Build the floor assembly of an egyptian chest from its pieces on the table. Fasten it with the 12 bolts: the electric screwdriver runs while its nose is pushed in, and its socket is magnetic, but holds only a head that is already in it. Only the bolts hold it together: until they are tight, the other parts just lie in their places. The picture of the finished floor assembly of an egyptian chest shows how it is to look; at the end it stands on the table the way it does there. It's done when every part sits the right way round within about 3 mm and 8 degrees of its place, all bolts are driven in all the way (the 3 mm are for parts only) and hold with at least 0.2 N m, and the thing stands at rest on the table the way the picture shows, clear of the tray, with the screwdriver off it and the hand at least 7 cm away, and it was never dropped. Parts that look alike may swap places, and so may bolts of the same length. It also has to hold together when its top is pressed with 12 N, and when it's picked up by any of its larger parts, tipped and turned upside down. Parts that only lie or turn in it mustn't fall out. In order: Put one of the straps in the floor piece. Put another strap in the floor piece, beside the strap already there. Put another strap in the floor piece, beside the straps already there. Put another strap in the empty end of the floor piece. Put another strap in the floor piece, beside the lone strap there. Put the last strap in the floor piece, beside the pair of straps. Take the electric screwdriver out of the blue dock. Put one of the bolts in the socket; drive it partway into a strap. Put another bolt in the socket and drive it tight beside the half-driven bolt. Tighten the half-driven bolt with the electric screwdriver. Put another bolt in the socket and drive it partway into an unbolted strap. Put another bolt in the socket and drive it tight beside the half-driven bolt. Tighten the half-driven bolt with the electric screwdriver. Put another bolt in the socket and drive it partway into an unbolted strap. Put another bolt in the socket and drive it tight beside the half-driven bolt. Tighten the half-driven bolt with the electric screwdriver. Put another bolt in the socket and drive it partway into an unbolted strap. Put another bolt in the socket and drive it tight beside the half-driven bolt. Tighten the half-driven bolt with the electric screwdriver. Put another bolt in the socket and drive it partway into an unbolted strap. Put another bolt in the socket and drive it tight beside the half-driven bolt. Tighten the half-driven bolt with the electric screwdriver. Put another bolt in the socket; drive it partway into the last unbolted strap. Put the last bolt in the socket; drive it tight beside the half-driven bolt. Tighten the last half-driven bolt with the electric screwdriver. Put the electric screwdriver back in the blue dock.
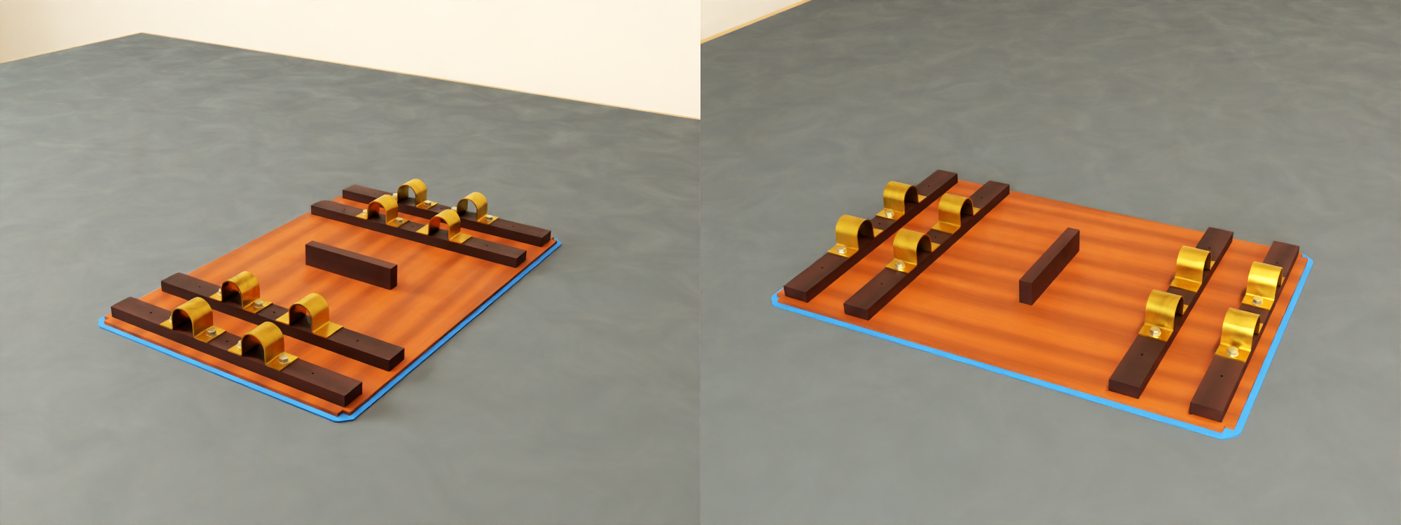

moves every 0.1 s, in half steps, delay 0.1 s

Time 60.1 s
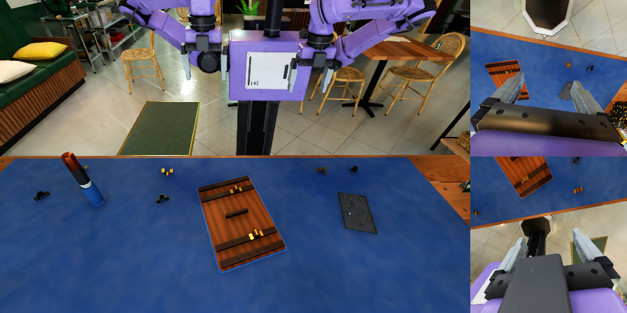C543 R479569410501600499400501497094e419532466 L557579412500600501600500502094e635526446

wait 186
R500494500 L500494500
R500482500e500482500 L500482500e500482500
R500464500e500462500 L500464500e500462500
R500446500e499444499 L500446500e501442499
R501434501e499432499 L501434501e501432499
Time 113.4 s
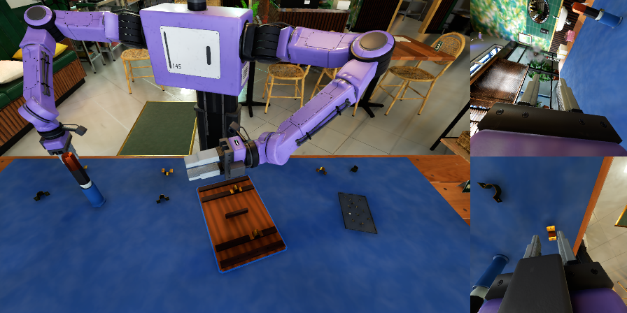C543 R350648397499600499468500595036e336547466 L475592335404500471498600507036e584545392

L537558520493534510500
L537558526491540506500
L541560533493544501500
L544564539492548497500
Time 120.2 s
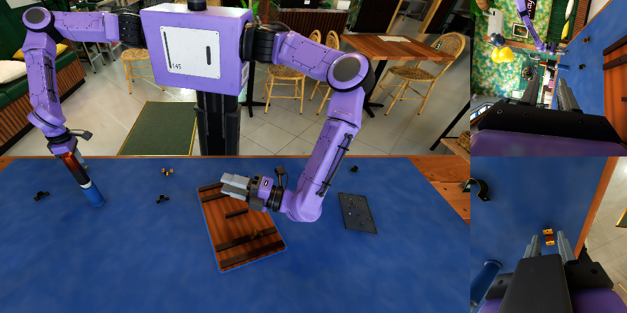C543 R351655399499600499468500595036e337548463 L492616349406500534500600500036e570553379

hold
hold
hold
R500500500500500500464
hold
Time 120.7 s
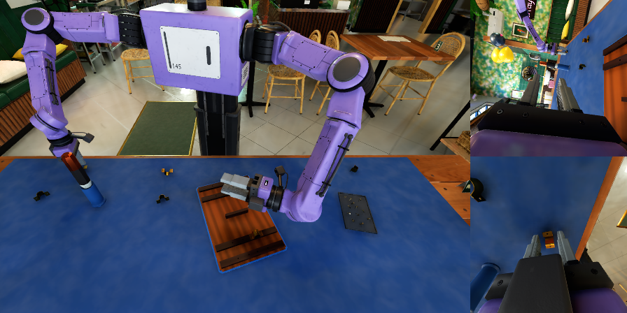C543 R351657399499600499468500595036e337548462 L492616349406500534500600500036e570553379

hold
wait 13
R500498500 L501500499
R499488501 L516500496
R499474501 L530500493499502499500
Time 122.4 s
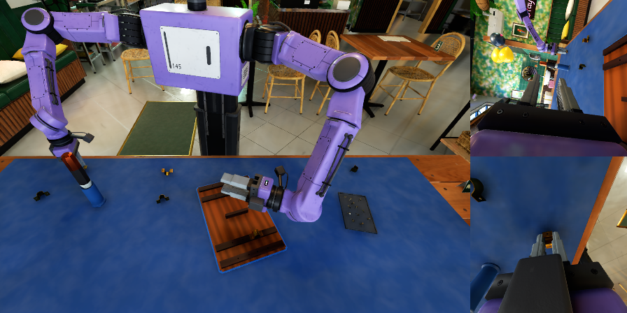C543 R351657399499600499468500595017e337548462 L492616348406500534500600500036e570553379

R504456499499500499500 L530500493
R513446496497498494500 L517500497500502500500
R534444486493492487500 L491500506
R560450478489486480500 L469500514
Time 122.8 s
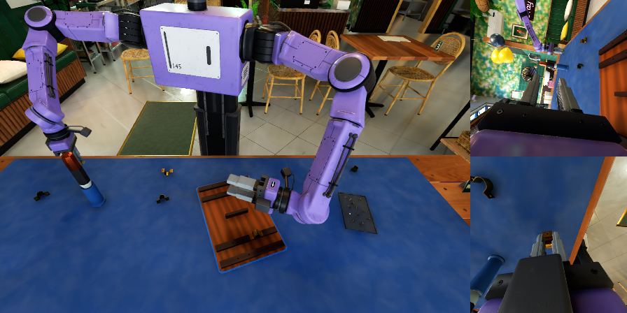C543 R353648398502600497467503594018e336548468 L496617348406500535500600500036e571553379

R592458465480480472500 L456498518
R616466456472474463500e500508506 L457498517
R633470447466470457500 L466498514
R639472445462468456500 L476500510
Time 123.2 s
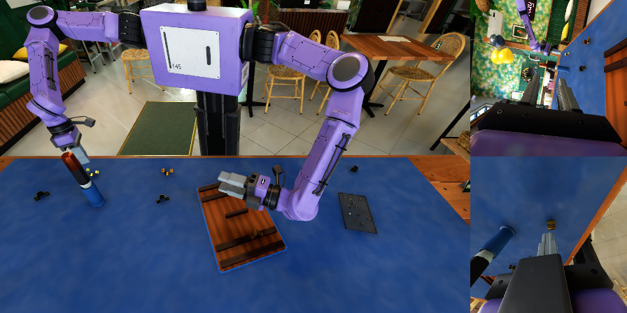C543 R371642392522596486456523587000e336548469 L489616351406500535500600500036e570552378

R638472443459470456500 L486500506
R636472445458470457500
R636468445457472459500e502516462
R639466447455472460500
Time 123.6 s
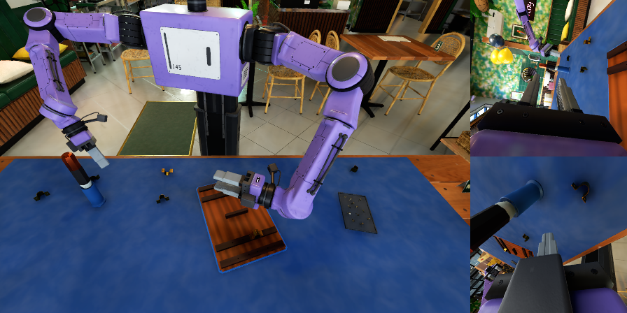C543 R395637382549583472451553570000e337548463 L487616351406500535500600500036e569552378

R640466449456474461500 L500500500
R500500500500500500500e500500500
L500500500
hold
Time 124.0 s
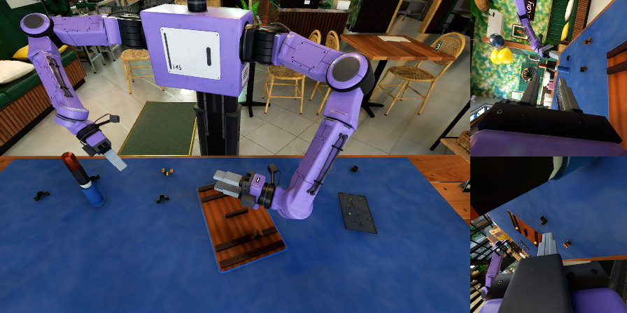C543 R403635379556576468452562562000e337550460 L487616351406500535500600500036e569552378

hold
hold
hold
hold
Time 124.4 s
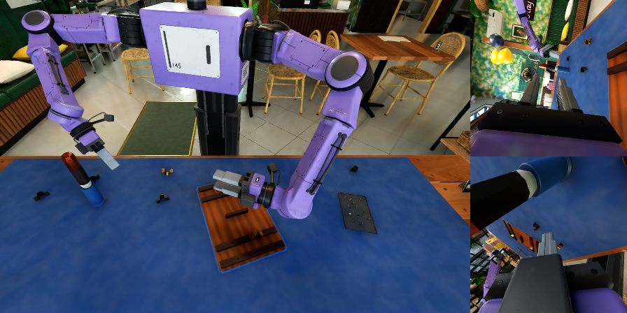C543 R401636380555578469452560564000e337550461 L487616351406500535500600500036e569552378

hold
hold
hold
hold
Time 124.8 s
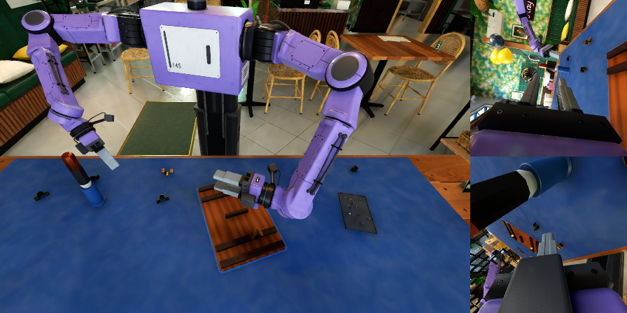C543 R401636380555578469452560564000e337550461 L487616351406500535500600500036e569552378

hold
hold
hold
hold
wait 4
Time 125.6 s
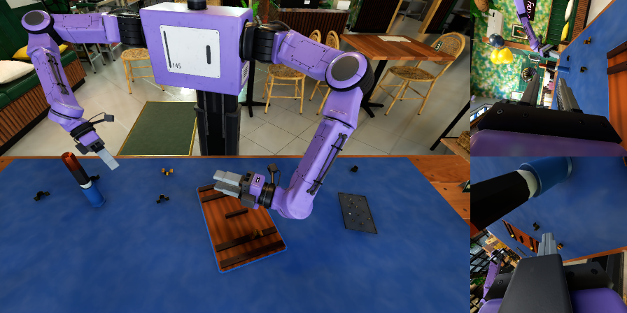C543 R401636380555578469452560564000e337550461 L487616351406500535500600500036e569552378

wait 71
R496500507504504501540 L496496501499500496500
R484504521514512506540 L487488504496500487500
R471506539525524512540 L477478508493498479500
R457508559537536517520 L465468512489498469500
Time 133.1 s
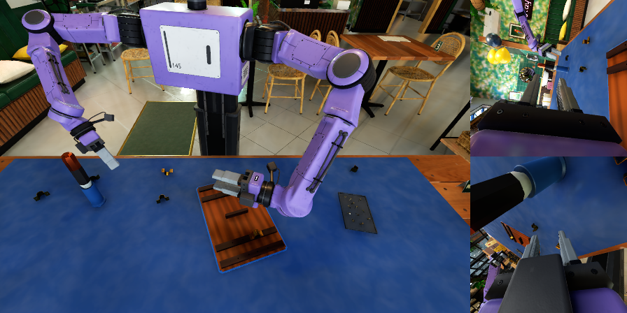C543 R399637383551581471454554571058e337549463 L485615352407506535506600498036e569548378

R449510565542546520500 L456462515488498462500
R443512559545552523500 L452456517486498457500
R439514540542554526500 L452454517485496456500
R435514516539556529500e503478472 L453452515485496456500
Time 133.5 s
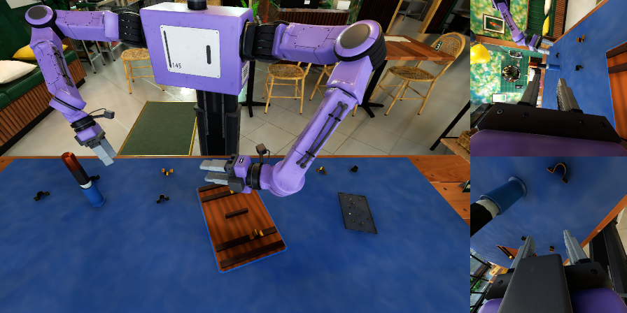C543 R389638393533592481473529592060e336546468 L477608354410530532529595491036e570533381

R432512491536556531500 L456454515485496456500
R431510470535558533500 L455454514485496456500
R435512457529554533500 L456456512485494456500
R441520457522548528500 L459458512486494460500
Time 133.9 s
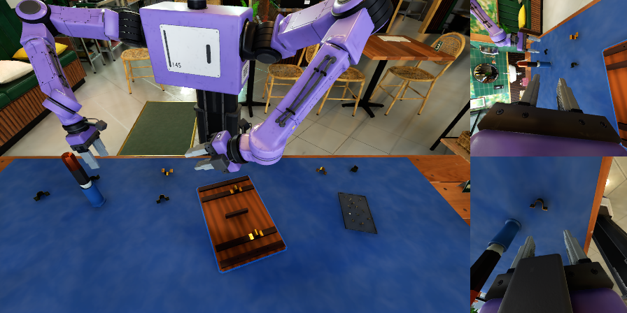C543 R378640390510599494502506600060e339540455 L469601357421555526553584484036e562514385

R456532467515536521500 L466464511488496465500
R472544480508522514500e517506444 L473470510490498473500
R487546490 L482480507493498482500
R496540496 L490490504
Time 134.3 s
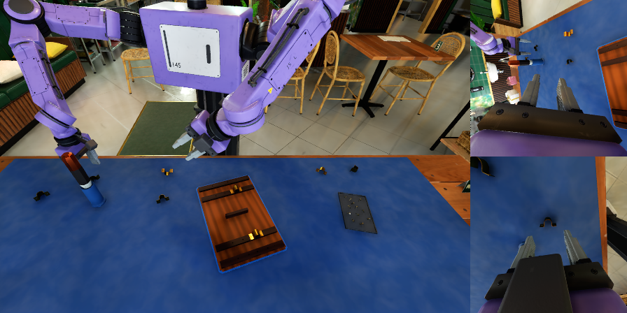C543 R372647385500600500518500598060e342539443 L464595358431570521567572481036e551501390

R500528497 L496496501
hold
R503506500
hold
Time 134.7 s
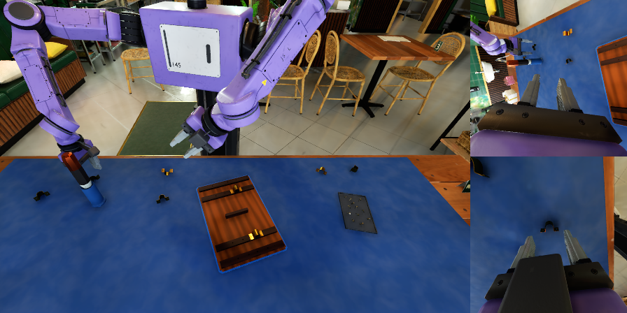C543 R372651385499600500518500598060e343540441 L464595358432571520568571481036e550500390

hold
hold
hold
hold
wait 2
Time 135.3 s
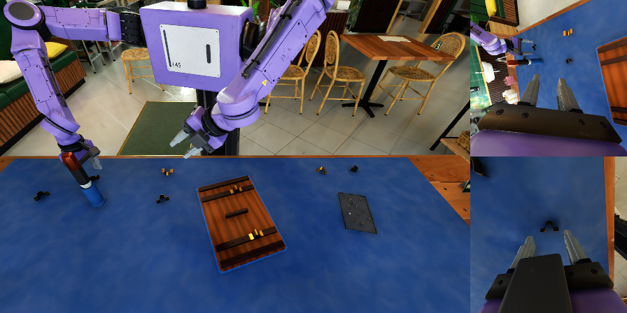C543 R372651385499600500518500598060e343540441 L464595358432571520568571481036e550500390

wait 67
R499508501500506500500
R494522503500514500500
R493532504500518500500
R494536506500516500500
R497534503500510500500
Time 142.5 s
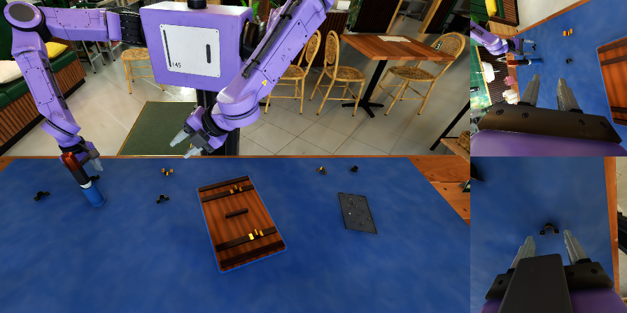C543 R371654385499600500525500597060e344542440 L464595358432571520568571481036e550500390

R499530501
R500522500
hold
hold
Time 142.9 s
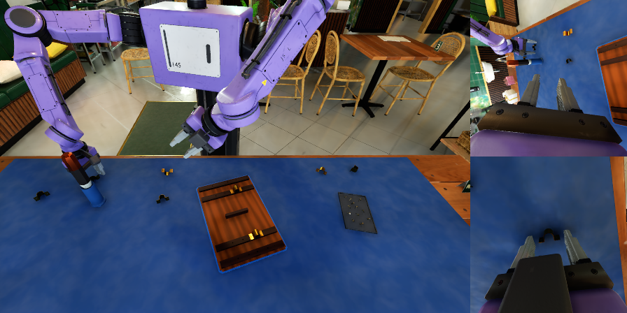C543 R371659386499600500528500596060e344544437 L464595358432571520568571481036e550500390

hold
R501500501500500500460
R500500500500500500460
R500500500500500500460
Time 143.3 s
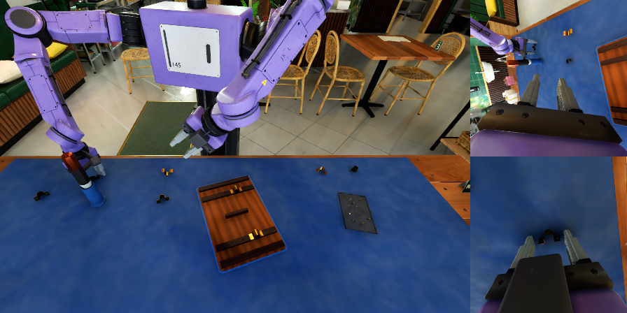C543 R371659386499600500528500596041e344544437 L464595358432571520568571481036e550500390

R500500500500500500490
R500500500500500500490
R500500500500500500490
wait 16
R500496500 L496506501
R500484500e494498514 L484518504
R501468501 L472534508
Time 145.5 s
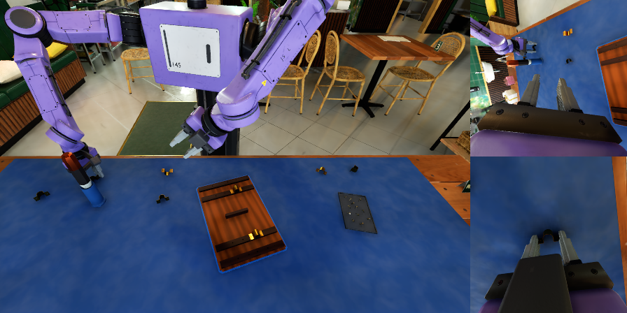C543 R371659386499600500528500596041e344543438 L463596358432571520568571481036e549500389

R504452501500498500500 L459548512
R508444500500490497500 L453552515
R520448500499478496500 L455552514
R533456502497462491500 L460544514
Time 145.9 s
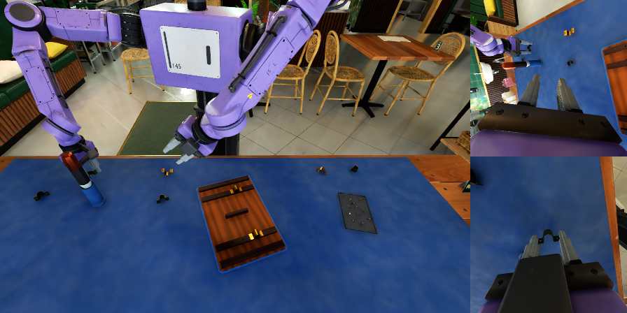C543 R373650386501600499523501597041e343540442 L456604361432571520568571481036e544506383

R547466505494446489500e490500524 L465538512
R557474506493434484500 L470530510
R565478509489428483500 L476524507
R568480509486424483500 L483518506
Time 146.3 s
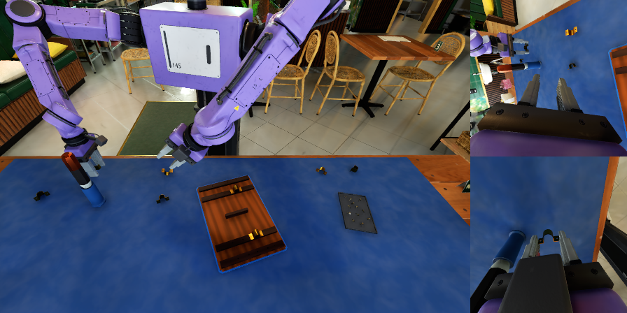C543 R381645387509600497488504599041e341540446 L450610362432571520568571481036e540510379

R569478508485424484500e493512515
R569476508482424484500
R569476508480426486500
R566476508477426486500
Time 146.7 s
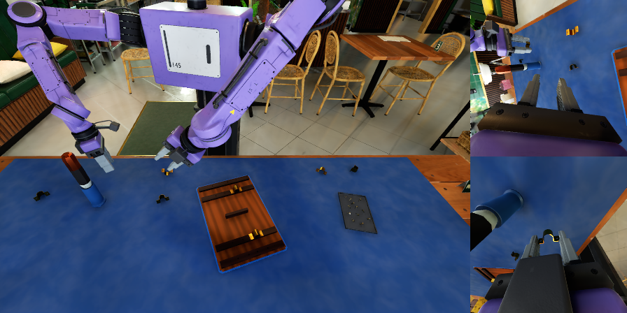C543 R391642388519598494451515586041e340542448 L449612363432571520568571481036e539511378

R566476508476426487500e496512510
R566476505475426486500
R565476501473426487500
R565476495472428488500
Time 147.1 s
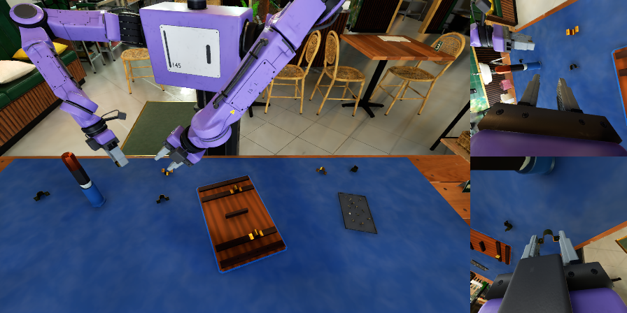C543 R404637389531595491419532550041e340544449 L449611363432571520568571481036e540511378

R564476488468428490500e503512489
R562478481465428490500
R560478475465430490500
R555476468462432490500
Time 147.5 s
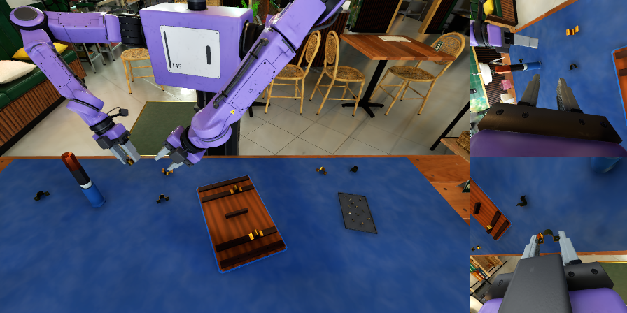C543 R415633386541590488409542505041e341545446 L449611363432571520568571481036e540511378

R554478464460432491500
R553478459458432491500e509520475
R554478458456434493500 Le494496500
R553476457453436493500e510526473
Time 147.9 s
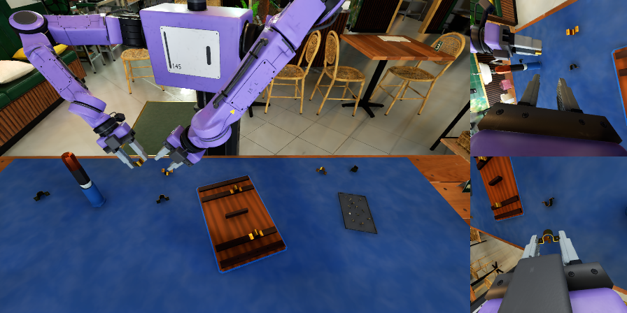C543 R425630379551585486419542459041e342548441 L449612363432571520568571481036e539511379

R553474457452438494500
R553476459451438493500
R553474459449438494500
R551476461449442494500
